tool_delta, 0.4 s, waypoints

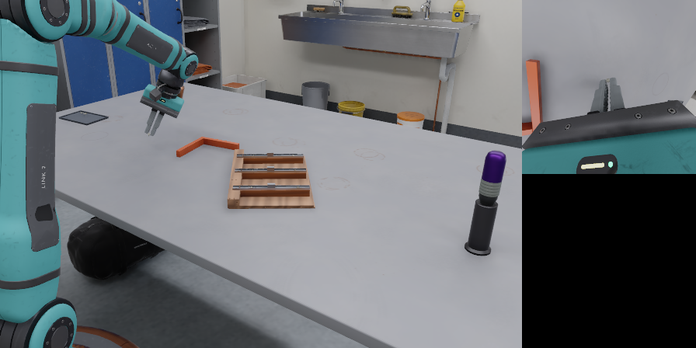R -325 465 1367, -44 90 1, -90 -44 -1, 6. Base. Camera 526, 0 41 91, 100 1 0

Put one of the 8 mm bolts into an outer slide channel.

R604424458517497558494
